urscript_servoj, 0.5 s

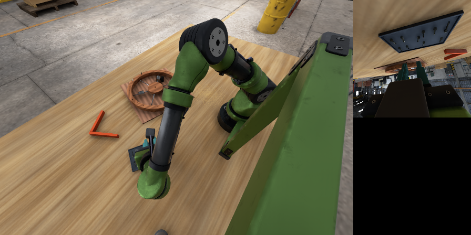R joints -52 49 38 96 -102 110 -63, 218 355 71, 62 -43 -66, 57 82 0, 24. Camera 23 444 534, 34 -44 -83, -79 -61 0
servoj([-0.9090, 0.8570, 0.6697, 1.6761, -1.7805, 1.9267, -1.1052])
rq_move(190)

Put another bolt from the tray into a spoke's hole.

servoj([-0.9082, 0.8975, 0.6696, 1.7322, -1.8049, 1.8634, -1.0202])
